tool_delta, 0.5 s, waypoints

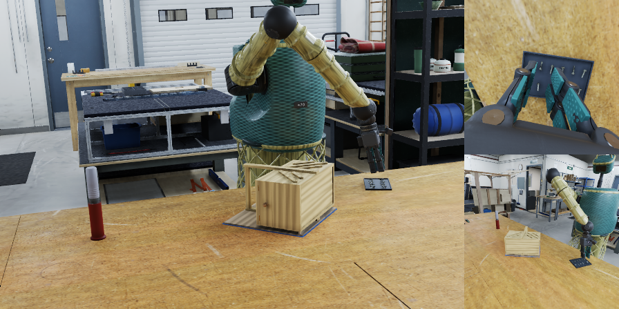R 536 561 2117, 21 98 -3, -32 4 -95, 26. Base. Camera 626, -1 22 97, 100 5 0

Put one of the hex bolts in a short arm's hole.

R496497514500501476500 B500500500
